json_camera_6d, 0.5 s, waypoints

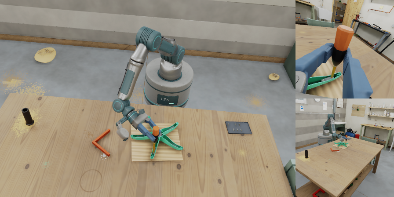R 30 202 1374, 69 67 -27, -69 49 -54, 31. Base. Camera 1283, 6 -71 -70
{"arm": {"position": [0.030, 0.202, 1.374], "rotation": [0.230, -0.563, -0.794, -0.686, 0.485, -0.543], "gripper": 0.031}, "base": [0.000, 0.000, 0.000]}

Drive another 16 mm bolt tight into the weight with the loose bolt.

{"arm": {"position": [0.029, 0.205, 1.376], "rotation": [0.241, -0.556, -0.795, -0.679, 0.488, -0.548], "gripper": 0.022}, "base": [0.000, 0.000, 0.000]}
